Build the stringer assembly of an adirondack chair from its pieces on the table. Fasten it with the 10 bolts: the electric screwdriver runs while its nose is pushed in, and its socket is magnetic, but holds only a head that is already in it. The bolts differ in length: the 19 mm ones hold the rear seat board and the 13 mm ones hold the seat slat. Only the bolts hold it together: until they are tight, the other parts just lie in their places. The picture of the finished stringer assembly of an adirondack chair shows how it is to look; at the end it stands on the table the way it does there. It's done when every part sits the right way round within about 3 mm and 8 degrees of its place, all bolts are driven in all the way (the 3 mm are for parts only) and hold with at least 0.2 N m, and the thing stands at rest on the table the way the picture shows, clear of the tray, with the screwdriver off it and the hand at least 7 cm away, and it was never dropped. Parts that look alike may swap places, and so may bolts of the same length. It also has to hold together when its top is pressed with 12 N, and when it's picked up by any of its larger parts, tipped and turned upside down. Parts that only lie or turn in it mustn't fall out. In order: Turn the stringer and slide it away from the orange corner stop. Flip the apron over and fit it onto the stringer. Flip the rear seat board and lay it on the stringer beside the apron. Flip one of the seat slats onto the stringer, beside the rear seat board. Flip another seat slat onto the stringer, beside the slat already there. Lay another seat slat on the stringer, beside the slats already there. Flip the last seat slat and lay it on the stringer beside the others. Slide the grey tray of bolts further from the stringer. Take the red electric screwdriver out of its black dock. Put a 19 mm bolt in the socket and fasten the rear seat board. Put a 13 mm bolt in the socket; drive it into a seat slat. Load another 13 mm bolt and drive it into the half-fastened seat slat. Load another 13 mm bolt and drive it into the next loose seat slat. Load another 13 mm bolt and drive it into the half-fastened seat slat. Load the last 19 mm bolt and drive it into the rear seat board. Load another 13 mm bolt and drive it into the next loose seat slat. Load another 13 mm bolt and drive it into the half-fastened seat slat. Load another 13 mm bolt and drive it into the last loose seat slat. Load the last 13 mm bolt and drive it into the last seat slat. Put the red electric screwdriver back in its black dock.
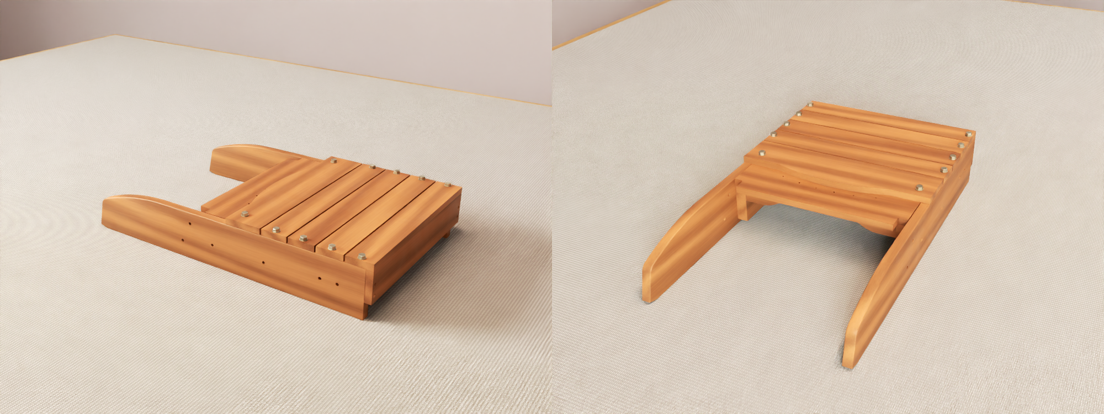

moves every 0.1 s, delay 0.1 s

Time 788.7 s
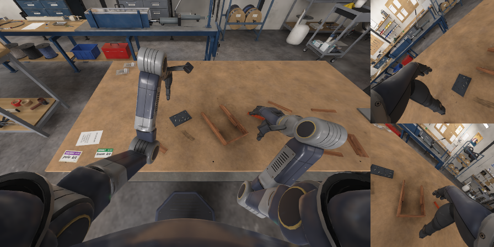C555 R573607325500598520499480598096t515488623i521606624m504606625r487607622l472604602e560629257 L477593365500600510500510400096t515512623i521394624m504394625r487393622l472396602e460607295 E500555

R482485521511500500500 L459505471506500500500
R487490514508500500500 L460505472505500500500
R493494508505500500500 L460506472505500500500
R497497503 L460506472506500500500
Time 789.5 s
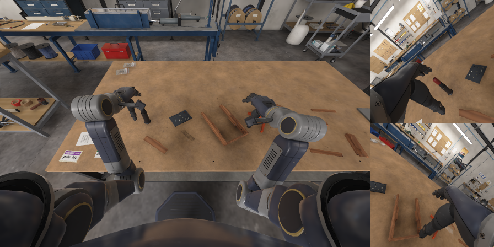C555 R566601335500594535499465594096t515488623i521606624m504606625r487607622l472604602e559629258 L442599342501596528500528404096t515512623i521394624m504394625r487393622l472396602e446625271 E500555

L471504480504500501500
L480503486503500500500
L489502492
L496501496
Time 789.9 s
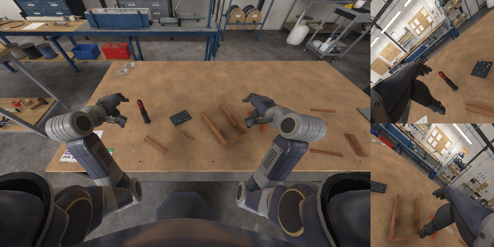C555 R566601335500594535500465594096t515488623i521606624m504606625r487607622l472604602e559629258 L431600335501594534500534406096t515512623i521394624m504394625r487393622l472396602e444628261 E500555

hold
hold
L500499499
R500500498 L500500499
R500505498e500506500 L500505499e500506500
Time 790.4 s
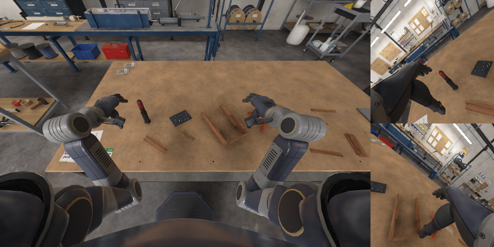C555 R566601335500594535500465594096t515488623i521606624m504606625r487607622l472604602e559629258 L431601335501594534500534406096t515512623i521394624m504394625r487393622l472396602e444629260 E500555

R500513499e501514501 L500513499e500514500
R500521499e501522502 L500521499e500522501
R500526499e501527502 L500525500e500527502
R500528499e501530502 L500528499e500530502
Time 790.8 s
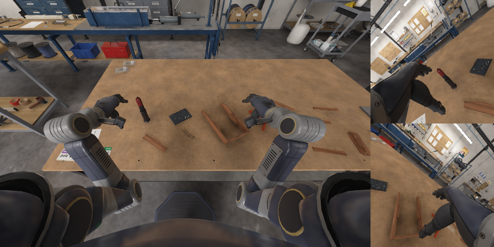C555 R565603338500594534500466594096t515488623i521606624m504606625r487607622l472604602e558630260 L430603338501594534500534406096t515512623i521394624m504394625r487393622l472396602e444629262 E500555

R500528499e502532504 L500528498e499532503
R500526498e503531506 L500526498e498532506
R500521498e503528508 L500521499e498528508
R499513499e504522510 L500513499e498522509
